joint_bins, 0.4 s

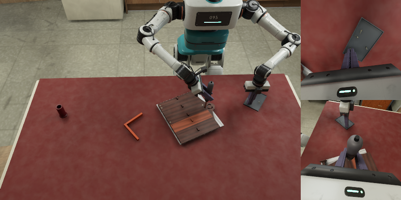R joints 97 33 -106 79 -46 54 119, 544 -38 150, -1 65 -76, 100 0 -1, 31. L joints 70 46 -80 96 -107 85 -131, 491 235 17, 5 0 -100, 0 100 0, 2. Torso joints 311. Base. Camera 1405 -358 1235, -61 -1 -79, 0 100 -2

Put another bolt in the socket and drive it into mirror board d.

124 127 128 126 128 126 125 1 141 121 136 119 147 151 139 9 128 128 128 128
